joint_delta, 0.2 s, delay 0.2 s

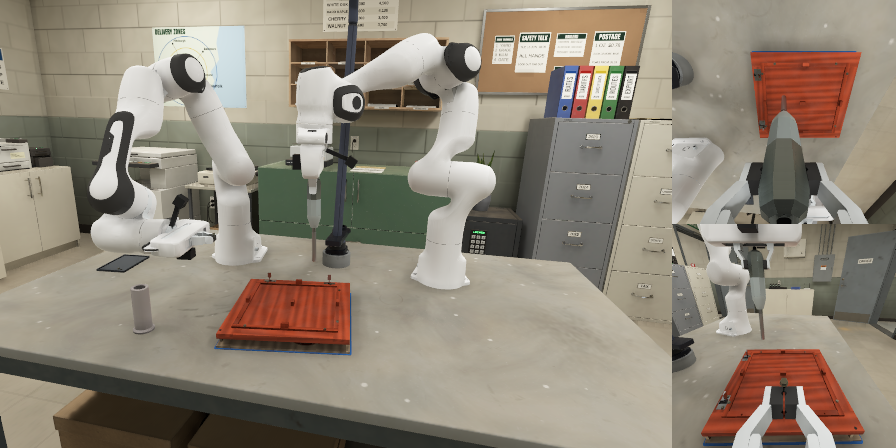R joints -49 23 38 140 64 87 25, 453 -230 205, -17 99 1, 99 17 0, 2. L joints 10 -20 38 135 14 61 -40, 348 7 332, 0 1 -100, 98 18 0, 34. Camera 1290 263 494, -95 -20 -25, -21 98 3

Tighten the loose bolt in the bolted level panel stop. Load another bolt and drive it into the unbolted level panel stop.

R521423557578681450468498 L476643548297404577591466
